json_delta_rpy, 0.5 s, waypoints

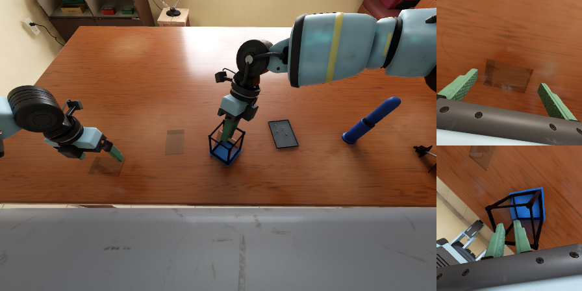R 458 -26 866, -34 27 -90, 72 -54 -43, 18. L 418 357 810, 0 0 -100, -7 -100 0, 110. Base. Head 0 60. Camera 186 0 1279, 50 0 -87, 0 -100 0

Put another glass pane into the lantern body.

{"right": {"position": {"x": -25.3, "y": 18.4, "z": 9.8}, "rotation": {"roll": 2.4, "pitch": 3.8, "yaw": 0.1}, "grip": 0.22}, "left": {"position": {"x": 0.0, "y": -0.1, "z": 0.0}}, "base": {"forward": 0.0, "left": -0.2, "turn_left": 0.0}, "head": {"pan": -0.2, "tilt": -0.2}}
